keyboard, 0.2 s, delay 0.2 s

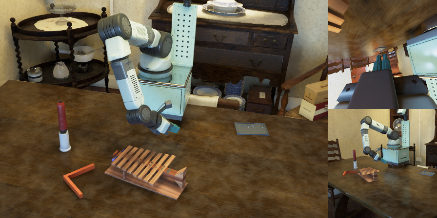R 81 940 1416, 65 58 50, -59 -4 81, 6. Camera 1072, 2 51 86, 100 -4 0

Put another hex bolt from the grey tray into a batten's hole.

> a32 r1 s18 e12 l2 x6
